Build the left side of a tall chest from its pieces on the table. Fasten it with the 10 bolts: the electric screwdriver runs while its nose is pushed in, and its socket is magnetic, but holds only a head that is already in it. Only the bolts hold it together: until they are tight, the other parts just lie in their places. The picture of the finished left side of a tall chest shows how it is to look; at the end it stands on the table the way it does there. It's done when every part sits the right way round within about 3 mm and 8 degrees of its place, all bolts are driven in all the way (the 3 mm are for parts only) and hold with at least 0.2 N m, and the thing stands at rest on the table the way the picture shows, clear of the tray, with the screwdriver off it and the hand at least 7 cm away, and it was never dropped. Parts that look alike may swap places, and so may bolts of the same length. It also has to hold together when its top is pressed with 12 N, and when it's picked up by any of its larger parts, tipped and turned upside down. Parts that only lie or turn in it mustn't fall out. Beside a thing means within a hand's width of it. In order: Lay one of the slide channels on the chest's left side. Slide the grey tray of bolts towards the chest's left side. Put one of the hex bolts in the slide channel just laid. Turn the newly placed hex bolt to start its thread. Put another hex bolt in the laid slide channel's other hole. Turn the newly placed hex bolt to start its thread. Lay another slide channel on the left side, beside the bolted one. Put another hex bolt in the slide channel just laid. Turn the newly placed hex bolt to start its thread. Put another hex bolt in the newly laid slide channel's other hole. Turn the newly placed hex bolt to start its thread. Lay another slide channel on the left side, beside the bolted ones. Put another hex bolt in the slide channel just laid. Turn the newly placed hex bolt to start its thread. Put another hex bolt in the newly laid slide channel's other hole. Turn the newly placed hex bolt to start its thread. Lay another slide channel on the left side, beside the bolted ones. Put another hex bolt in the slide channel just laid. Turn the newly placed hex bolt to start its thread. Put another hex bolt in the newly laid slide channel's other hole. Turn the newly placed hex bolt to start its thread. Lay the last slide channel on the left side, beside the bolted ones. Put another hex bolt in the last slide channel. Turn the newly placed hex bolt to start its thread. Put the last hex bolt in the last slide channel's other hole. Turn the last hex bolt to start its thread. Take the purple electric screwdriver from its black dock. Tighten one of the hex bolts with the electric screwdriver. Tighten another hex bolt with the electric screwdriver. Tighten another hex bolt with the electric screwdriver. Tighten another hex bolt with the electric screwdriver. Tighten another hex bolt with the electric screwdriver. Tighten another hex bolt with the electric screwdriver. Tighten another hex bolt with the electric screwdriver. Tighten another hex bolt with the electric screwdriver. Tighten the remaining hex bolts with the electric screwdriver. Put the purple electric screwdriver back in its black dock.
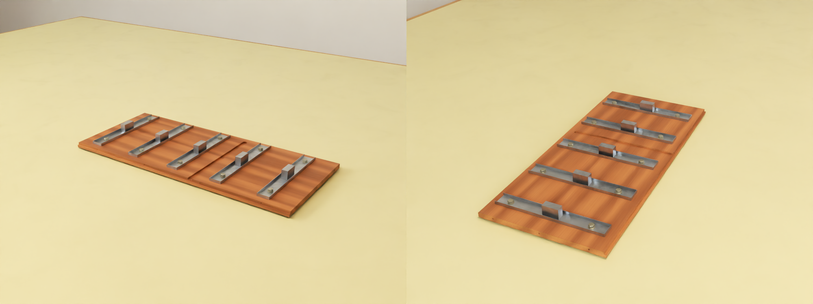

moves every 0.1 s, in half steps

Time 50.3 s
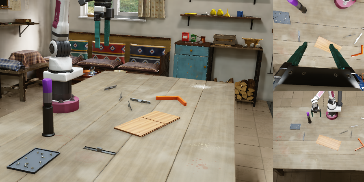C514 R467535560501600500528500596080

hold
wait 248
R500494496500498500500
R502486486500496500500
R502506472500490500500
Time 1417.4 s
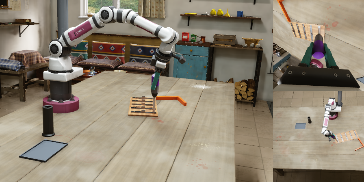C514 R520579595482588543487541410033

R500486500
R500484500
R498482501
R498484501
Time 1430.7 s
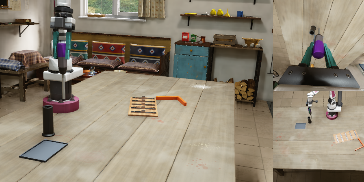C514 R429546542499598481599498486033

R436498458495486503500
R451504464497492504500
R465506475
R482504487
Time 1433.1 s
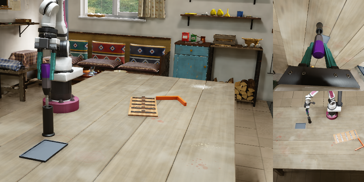C514 R418566536498598479600500491033

R500544500
R500538500
R500532500
R500526500
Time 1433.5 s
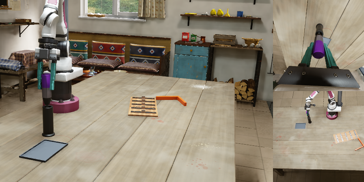C514 R418574535498598479600500491033

R500520500
R498512501
R498506501
R498502501500500500500
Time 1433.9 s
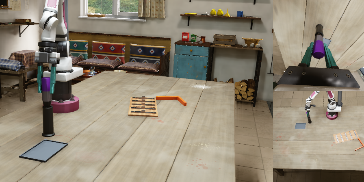C514 R418577536499598479600499491033

hold
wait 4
R498502501
R498506501
R498508501
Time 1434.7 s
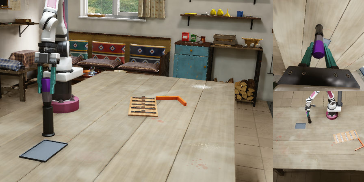C514 R418578536500598479600498491033

R497506499
R502496499
R500494500
R497496499500500500500
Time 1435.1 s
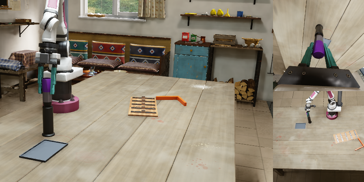C514 R418578536498598479600500491033

hold
hold
hold
hold
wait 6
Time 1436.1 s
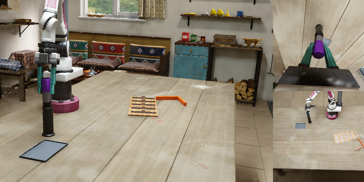C514 R418578536500598480600499491033

R497500504498500501527
R498500501
hold
R500500500501500502500
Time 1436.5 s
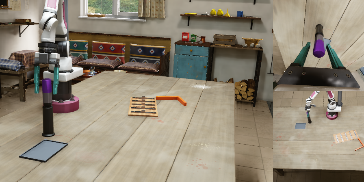C514 R418578536499598479600499491060

hold
R500494500
R500484500
R500472500
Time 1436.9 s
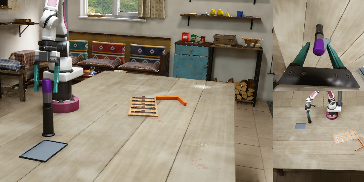C514 R418575536499598479600499491060

R500462500
R500454500
R500448500
R499456503
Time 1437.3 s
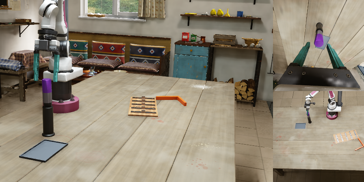C514 R418565536499598479600499491060

R499470507
R500480509
R501486511
hold
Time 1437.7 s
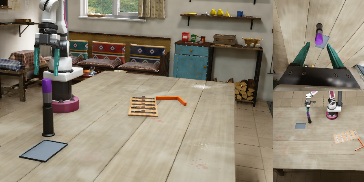C514 R418561538499598479600499491060

R501498502
hold
hold
hold
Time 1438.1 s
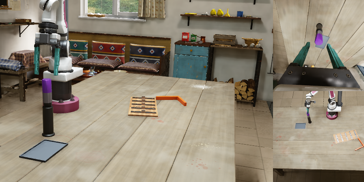C514 R418560538499598479600499491060

hold
hold
hold
hold
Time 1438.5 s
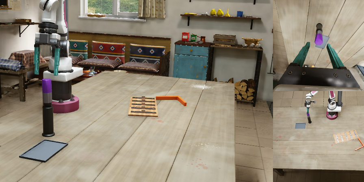C514 R418561538499598479600499491060

done
